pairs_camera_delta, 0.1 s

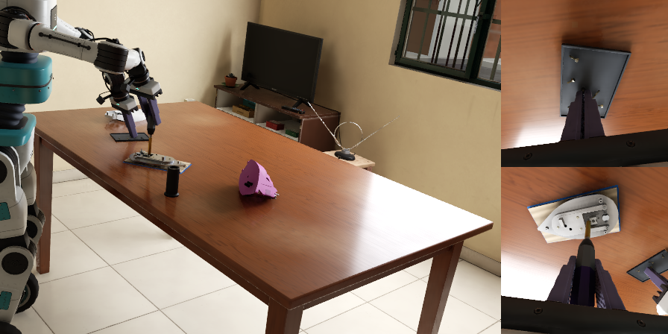R -350 -170 2138, 15 74 65, -82 -28 50, 29. L -479 -135 2424, 16 82 55, -68 -31 67, 2. Base. Camera 726, 12 -94 -32

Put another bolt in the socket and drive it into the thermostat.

R: position x=+0 y=+1 z=+0 rotation rx=+0.2 ry=+0.0 rz=+0.0 grip=-10 | L: position x=+0 y=+1 z=+0 rotation rx=-0.1 ry=-0.1 rz=+0.1 grip=-1 | base forward=+0 left=+0 turn_left=+0.0
